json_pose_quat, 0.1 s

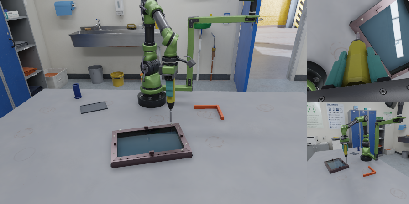R 294 131 200, 0 0 -100, 99 -14 0, 34. Camera 1145 189 581, -88 -14 -45, -14 99 -4
{"arm": {"position": [0.294, 0.131, 0.200], "rotation": [0.002, 0.754, 0.657, 0.001], "gripper": 0.034}}

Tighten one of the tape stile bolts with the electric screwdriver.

{"arm": {"position": [0.294, 0.132, 0.199], "rotation": [0.001, 0.754, 0.657, 0.003], "gripper": 0.001}}
